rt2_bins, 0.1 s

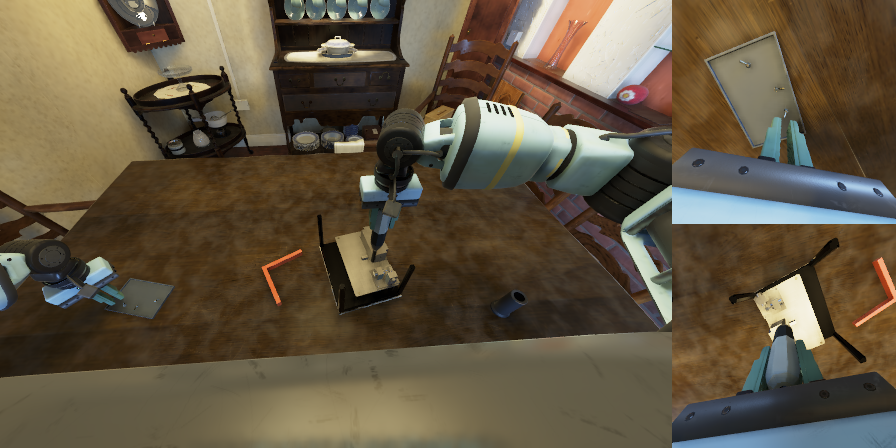R 469 -131 240, 1 -1 -100, 0 100 -1, 33. L 416 579 42, 0 0 -100, -70 71 0, 10. Base. Camera 141 -5 633, 64 -4 -76, -6 -100 0

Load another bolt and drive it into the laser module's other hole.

0 128 128 128 128 128 128 203 128 128 127 128 128 128 231 128 128 128
